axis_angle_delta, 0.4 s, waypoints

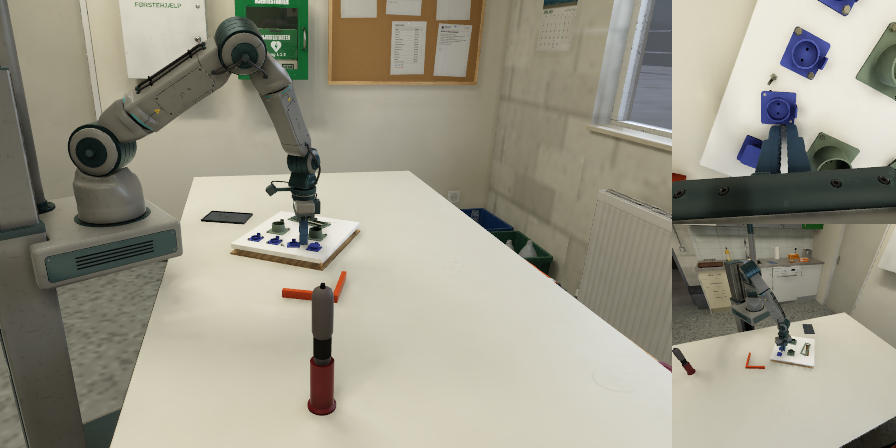R 512 -132 48, 0 0 -100, 49 87 0, 6. Base. Camera -253 -1186 569, 60 72 -34, 77 -64 2

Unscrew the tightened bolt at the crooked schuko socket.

position: 0.2 0.5 0.0; rotation: 0.00 0.00 1.00 40.2; gripper: 0.6
base: 0.0 0.0 0.0
